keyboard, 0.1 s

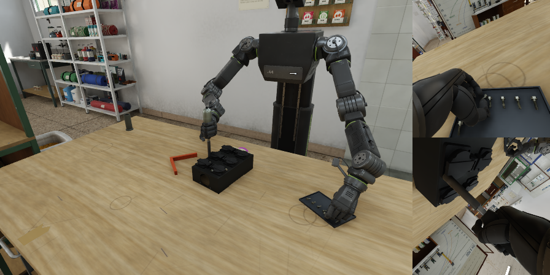R -50 392 867, -77 10 -63, 64 16 -76, 0, tips 31 55 86, 17 29 61, 5 26 63, -7 23 60, -17 23 59. L 362 571 608, -28 94 21, 59 0 81, 4, tips 14 -28 91, 15 -52 92, 6 -37 62, -8 -34 55, -18 -33 50. Base. Camera 577, -2 42 91, 100 5 0

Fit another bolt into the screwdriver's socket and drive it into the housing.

L> f1 s1 x1
